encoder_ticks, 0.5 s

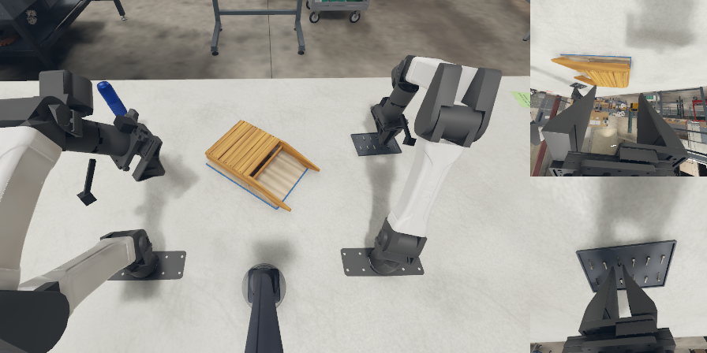R joints -14 35 80 62 88 -23, 437 -404 785, 5 2 -100, -17 99 1, 14. L joints -5 -37 121 68 59 -47, 247 256 941, 45 -48 -75, 76 65 4, 70. Camera -90 -1 1392, 55 -1 -84, -2 -100 0
1893,2449,2954,2758,3052,1783,14,1989,1625,3419,2827,2716,1510,70

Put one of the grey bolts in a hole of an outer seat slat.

1894,2452,2954,2761,3053,1779,14,1989,1625,3420,2827,2716,1510,70
